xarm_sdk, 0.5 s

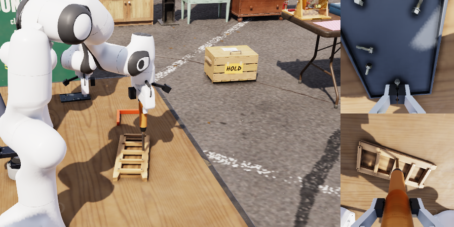R 460 -3 223, 1 1 -100, 5 -100 0, 34. L 309 662 18, 0 0 -100, 8 100 0, 2. Camera 111 -1511 940, 26 86 -43, 96 -28 2
right.set_servo_cartesian([460.4, -2.8, 223.1, -179.7, -0.3, 2.6])
right.set_gripper_position(366)
left.set_servo_cartesian([309.4, 662.2, 18.2, 179.8, 0.1, 175.3])
left.set_gripper_position(18)

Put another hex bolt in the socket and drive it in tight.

right.set_servo_cartesian([460.5, -2.8, 224.1, -179.7, -0.3, 2.6])
right.set_gripper_position(0)
left.set_servo_cartesian([309.4, 662.2, 35.0, 179.8, 0.1, 175.4])
left.set_gripper_position(0)
